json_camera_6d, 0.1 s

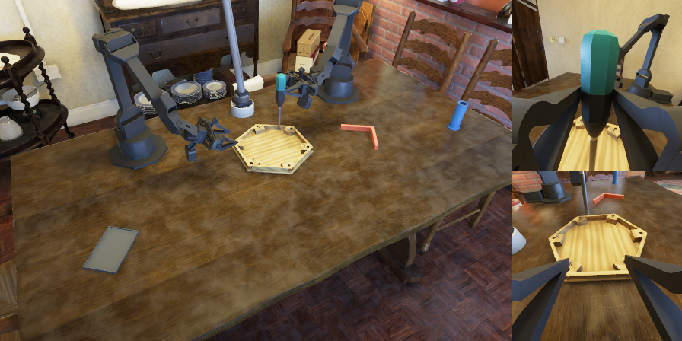R -87 -114 1270, 80 12 59, 42 60 -68, 66. L 91 -278 1272, -78 41 -47, -62 -51 59, 34. Camera 1619, 0 -75 -66
{"right": {"position": [-0.087, -0.114, 1.270], "rotation": [0.437, -0.791, -0.428, 0.420, 0.600, -0.681], "gripper": 0.066}, "left": {"position": [0.091, -0.278, 1.272], "rotation": [-0.002, -0.753, -0.658, -0.624, -0.514, 0.589], "gripper": 0.034}}

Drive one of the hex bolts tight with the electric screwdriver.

{"right": {"position": [-0.087, -0.114, 1.270], "rotation": [0.437, -0.792, -0.428, 0.420, 0.600, -0.681], "gripper": 0.066}, "left": {"position": [0.063, -0.292, 1.292], "rotation": [-0.003, -0.751, -0.660, -0.568, -0.542, 0.619], "gripper": 0.024}}
